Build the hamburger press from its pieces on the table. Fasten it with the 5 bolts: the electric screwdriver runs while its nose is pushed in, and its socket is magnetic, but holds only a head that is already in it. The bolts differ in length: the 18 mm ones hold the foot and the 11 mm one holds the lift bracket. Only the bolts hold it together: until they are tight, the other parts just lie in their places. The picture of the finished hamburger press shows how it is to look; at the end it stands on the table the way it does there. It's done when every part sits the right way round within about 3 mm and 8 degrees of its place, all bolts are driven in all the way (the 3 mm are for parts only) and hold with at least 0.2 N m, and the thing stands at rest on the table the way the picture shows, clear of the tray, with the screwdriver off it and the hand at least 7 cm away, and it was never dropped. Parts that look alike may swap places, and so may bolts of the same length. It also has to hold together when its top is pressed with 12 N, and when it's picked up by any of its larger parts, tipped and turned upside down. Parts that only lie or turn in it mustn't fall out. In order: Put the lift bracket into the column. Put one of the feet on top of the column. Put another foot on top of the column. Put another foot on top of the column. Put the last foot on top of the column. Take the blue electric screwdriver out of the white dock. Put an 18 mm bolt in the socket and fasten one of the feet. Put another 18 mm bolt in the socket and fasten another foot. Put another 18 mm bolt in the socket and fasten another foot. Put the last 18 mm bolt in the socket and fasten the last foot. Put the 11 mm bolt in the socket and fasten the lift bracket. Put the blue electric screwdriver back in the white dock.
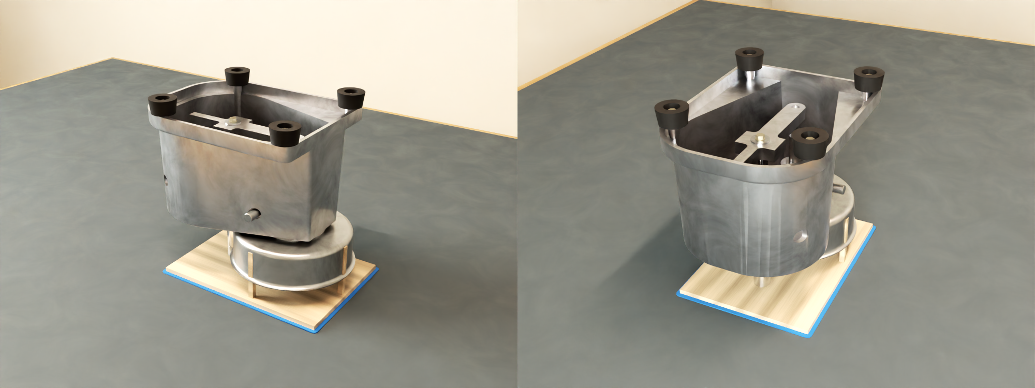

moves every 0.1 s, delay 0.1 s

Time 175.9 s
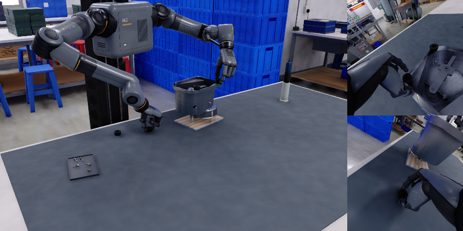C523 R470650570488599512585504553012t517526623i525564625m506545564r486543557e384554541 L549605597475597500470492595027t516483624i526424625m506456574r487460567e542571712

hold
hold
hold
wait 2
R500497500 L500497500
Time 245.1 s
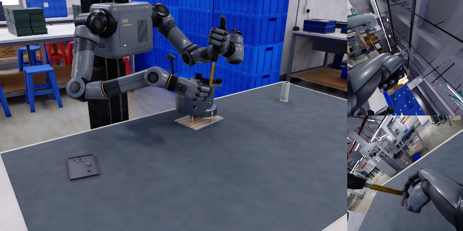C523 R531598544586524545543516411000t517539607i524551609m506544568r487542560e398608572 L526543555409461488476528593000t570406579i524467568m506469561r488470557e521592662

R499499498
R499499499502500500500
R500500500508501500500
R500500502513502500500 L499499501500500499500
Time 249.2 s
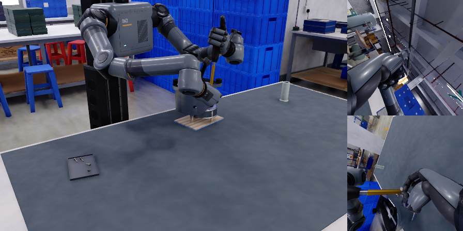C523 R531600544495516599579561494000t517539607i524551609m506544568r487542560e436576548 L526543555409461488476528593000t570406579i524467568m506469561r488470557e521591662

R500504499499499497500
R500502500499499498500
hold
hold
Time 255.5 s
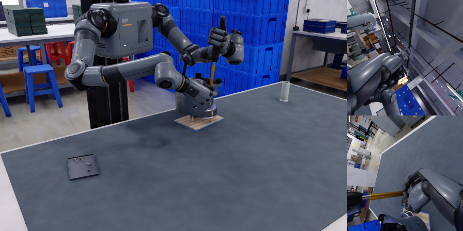C523 R531598545552518584566554448000t517539607i524551609m506544568r487542560e403588550 L526543555409461488476528593000t570406579i524467568m506469561r488470556e521591662

R499501502499518495500
R499500502499518495500
R500500503499517495500
R500500503499517495500
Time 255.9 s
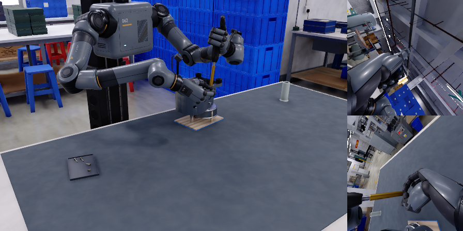C523 R531598545574515566553549430000t517539607i524551609m506544568r487542560e396595556 L526543555409461488476528593000t570406579i524467568m506469561r488470556e521591662

R500500502498518495500e501533535
R500499501497515496500
R500499500494507497500
R501499499493501498500
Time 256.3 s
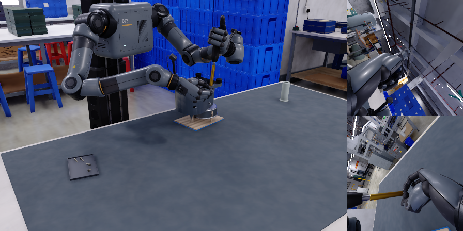C523 R532598546587512548539543418000t517539607i524551608m506544568r487542560e397605568 L526543555409461488476528593000t570406579i524467568m506469561r488470556e521591662

hold
R500500500
R499501500
R499502500
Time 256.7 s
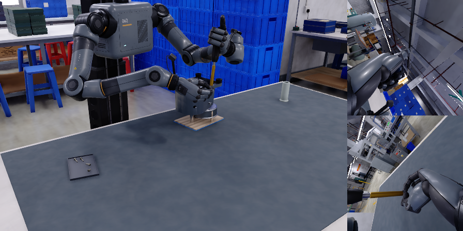C523 R532598546587513547540538416000t517539607i524551608m506544568r487542560e397605568 L526543555408462488476528593000t570406579i524467568m506469561r488470556e521591662

hold
hold
hold
hold
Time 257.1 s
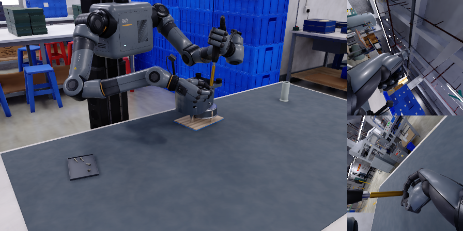C523 R532598545587513547540538416000t518539607i524551608m506544568r487542560e397605568 L526543555409461488476528593000t570406579i524467568m506469561r488470556e521591662

hold
hold
Lr500499496
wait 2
R500501500i500497498
Rt500501500i500499499
R499501500t500499500i500501500
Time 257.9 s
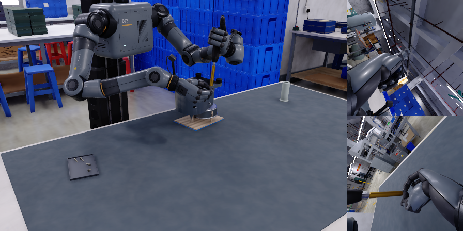C523 R532599545587513547540538416000t518539607i524551609m506544568r487542560e397605568 L526543555409461488476528593000t570406579i524467568m506469561r488470556e520591662

R499501500
Rt500498500i500502500
Rt500497500i500503500
Rt500495500i500504500
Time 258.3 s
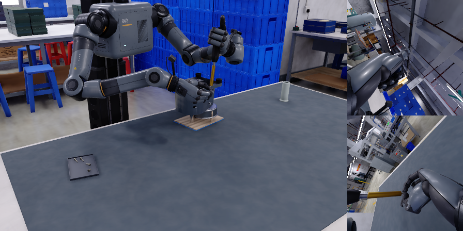C523 R532599545587513547540538416000t518537607i525554609m506544568r487542560e397605568 L526543555409461488476528593000t570406579i524467568m506469561r488471556e521591662

Rt500497500i501505500m500500502r500499502
Rm500500504r500499504
Rm500500505r500499505
Rm500500504
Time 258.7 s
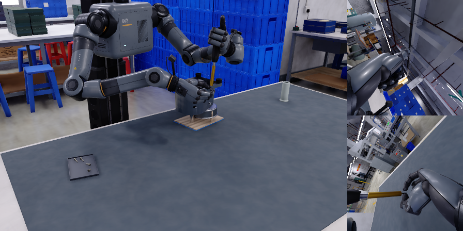C523 R532599545587513547540538416001t517534607i525559609m506544572r487540564e397605568 L526543555409461488476528593000t570406579i524467568m506469561r488471556e521591662

Rm500500503r500500502
Rr500500501
Rr500500501
hold
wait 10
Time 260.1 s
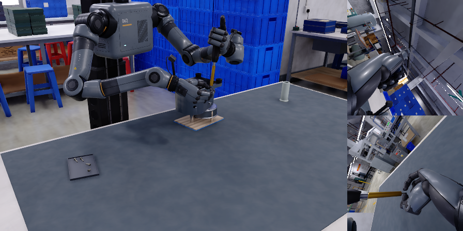C523 R532599545587513547540538416001t517534607i525559609m506544574r487540566e397605568 L526543555409461488476528593000t570406579i524467568m506469561r488471556e521591662

hold
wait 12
R499500500
R493504496 L501490504
R486508491499499501500 L502479509
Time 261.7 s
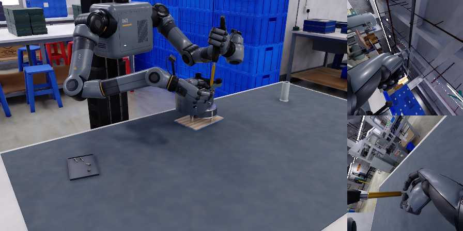C523 R530600544587513547540538416001t517534607i525559609m506544574r487540566e395605568 L526541556409461488476528593000t570406579i524467568m506469561r488471556e521591662

R485508492497496504500 L501475522501501498500r500498496
R488504496494493507500 L499478537503503498500
R493501502491490509500 L497486548504503497500
R497498507490489511500 L495493553504503497500e508511544
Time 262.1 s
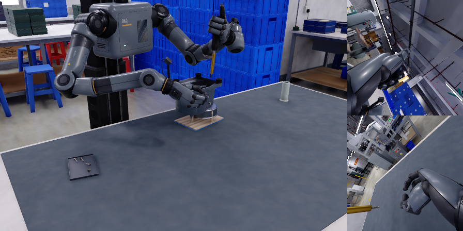C523 R525603543580525554544535417001t517534607i525559609m506544575r487540566e390596560 L525533570407464489479525595000t570406579i524467568m506469561r488470556e525594674

R499496510490489511500 L493498554503503497500
R501495513490489511500 L491501553503503497500
R503493516490489511500 L489502552504503497500
R504491518490489512500e515475480 L487502552505503497500e496504548
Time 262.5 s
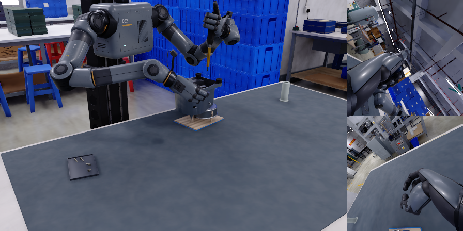C523 R526601548565546560552531420001t517534607i525559609m506544575r487540567e393586550 L522533593406468490483519597000t570406579i524467568m506469561r488470556e525599695

R505490521489488512500 L485505552506502496500
R507490523489488511500 L484508551506501495500
R508490525490489511500 L485516544507501495500
R508489526491489511500 L487524534507501495500
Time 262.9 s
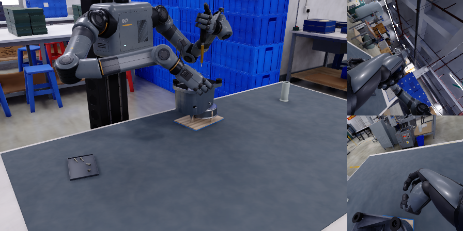C523 R528597559544566561561528426001t517534607i525559609m506544575r487540567e402577544 L515538614404475488485509598000t570406579i524467568m506469561r488470556e520599717

R509489526490489511500 L492525520505501497500
R510489526490489511500 L497521507502501498500
R510490526490489511500 L500513501
R509490526490489511500
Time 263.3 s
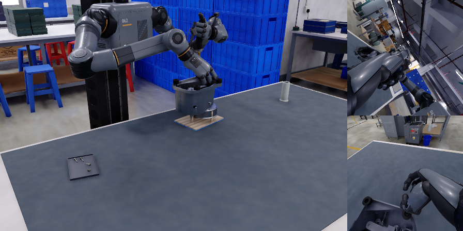C523 R532593570522580555568528432001t517534607i525559609m506544575r487540567e417572541 L512547620403478487486505599000t570406579i524467568m506469561r488470556e515601724

R508490526491489511500
R507490524491490510500
R505492521493492508500
R504494518496495505500
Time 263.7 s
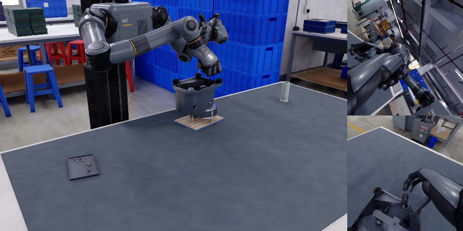C523 R535590581502589546573530439001t517534607i525559609m506544575r487540567e432565542 L512547620403478488486506599000t570406579i524467568m506469561r488470556e515601723

R502496511498498502500
R500499504
hold
hold
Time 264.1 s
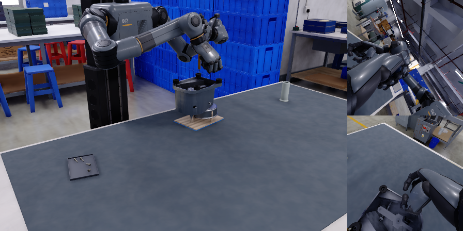C523 R535589584499590544573531439001t517534607i525559609m506544575r487540567e435565543 L512547620403478488486505599000t570406579i524467568m506469561r488470556e515601723

hold
R500499500
hold
hold
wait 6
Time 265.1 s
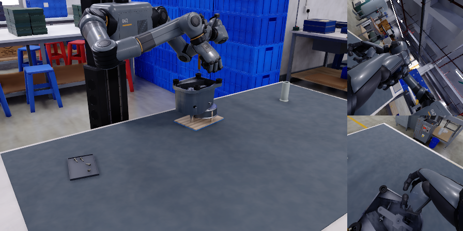C523 R535589583499590545573531439001t517534607i525559609m506544575r487540567e435565543 L512547620403478488486505599000t570406579i524467568m506469561r488470556e515601723

hold
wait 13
L499501499
L498504498
L498505498
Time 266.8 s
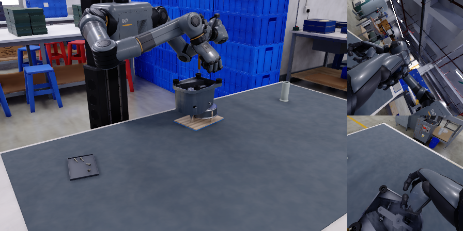C523 R535589584499590545573531439001t517534607i525559609m506544575r487540567e435565543 L512548619403478488486506599000t570406579i524467568m506469561r488470556e515601723

L498505499
L498505499
L498504499
L499502500
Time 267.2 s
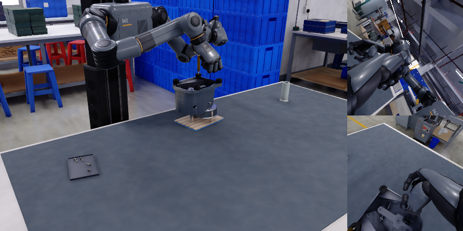C523 R535589584499590545573531439001t517534607i525559609m506544575r487540567e435565543 L512550619403478488486506599000t570406579i524467568m506469561r488470556e514602723

L500502500
hold
hold
hold
hold
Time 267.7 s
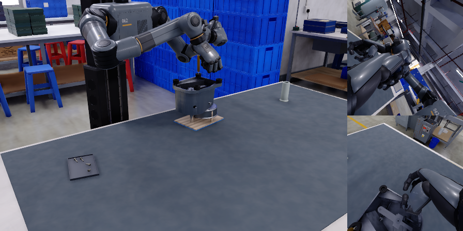C523 R535589584499590545573531439001t517534607i525559609m506544575r487540567e435565543 L511550619403479488486506599000t570406579i524467568m506469561r488470556e514602723

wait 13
L501501500
L501499500
L501498500
L500498500
hold
L499501500
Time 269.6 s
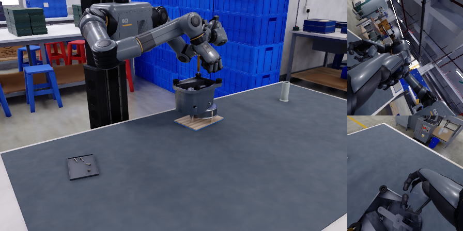C523 R535589583499590545573531439001t517534607i525559609m506544575r487540567e435565543 L511550619403478488486505599000t570406579i524467568m506469561r488470556e514602723

L499502500
L500502500
hold
hold
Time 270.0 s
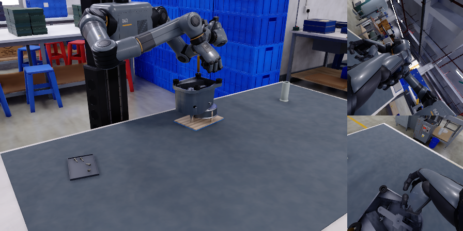C523 R535589583499590545573531439001t517534607i525559609m506544575r487540567e435565543 L512551619403478488486505599000t570406579i524467568m506469561r488470556e513602723

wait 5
L499500501
L499502501
L499503501
L499503501
L499503501
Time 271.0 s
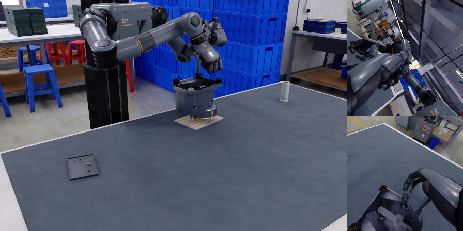C523 R535589584499590545573531439001t517534607i525559609m506544575r487540567e435565543 L511551619403478488486506599000t570406579i524467568m506469561r488470556e513602724

L499502500
L499501499
L499501498
L500501499
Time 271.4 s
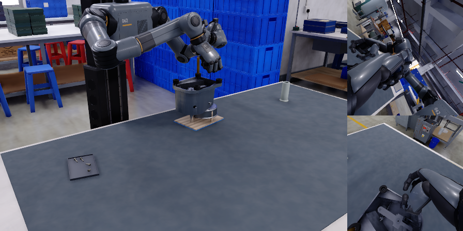C523 R535589584499590545573531439001t517534607i525559609m506544575r487540567e435565543 L511552619403479488486506599000t570406579i524467568m506469561r488470556e512602724

L501501502
hold
L501500498
L501500498
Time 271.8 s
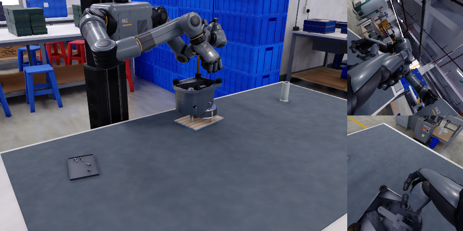C523 R535589584499590545573531439001t517534607i525559609m506544575r487540567e435565543 L511553619403479488486506599000t570406579i524467567m506469561r488470556e513602724

L501500502
hold
L499500499
hold
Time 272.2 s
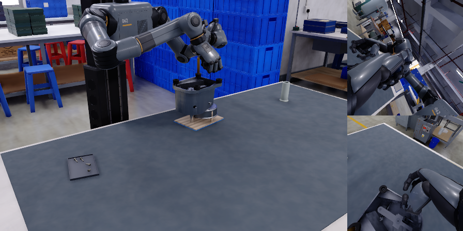C523 R535589583499590545573531439001t517534607i525559609m506544575r487540567e435565543 L511553619403478488486506599000t570406579i524467567m506469561r488470556e512602724

L500500502
hold
L501500499
L501500497
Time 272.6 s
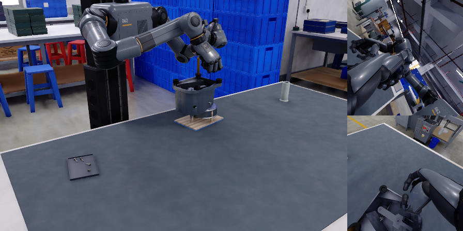C523 R535589583499590545573531439001t517534607i525559609m506544575r487540567e435565543 L511553619403479488486506599000t570406579i524467567m506469561r488470556e512602724

L501500499
L501500501
hold
hold
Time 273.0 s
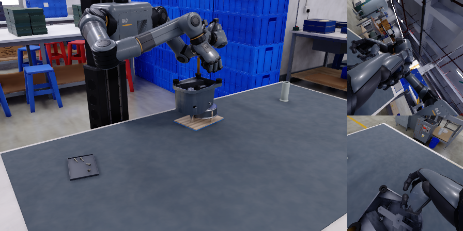C523 R535589584499590545573531439001t517534607i525559609m506544575r487540567e435565543 L512553619403478488486506599000t570406579i524467567m506469561r488470556e513602724

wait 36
R499500500
R493504495 L499501500
R484508487500501500500 L498502500e501498503
R473511479499505501500 L498503500
